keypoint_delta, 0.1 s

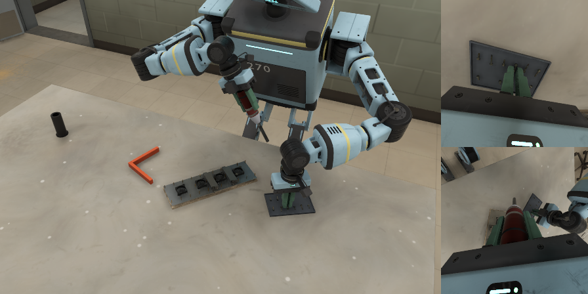R 93 678 1023, 45 87 -20, 71 -49 -51, 37. L 210 903 805, 1 100 0, -99 1 -13, 6. Base. Camera 921, 0 64 77, 100 0 0

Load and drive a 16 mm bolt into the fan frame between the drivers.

R500499500507495495493505505 L500505500496500499505500500 B500500500
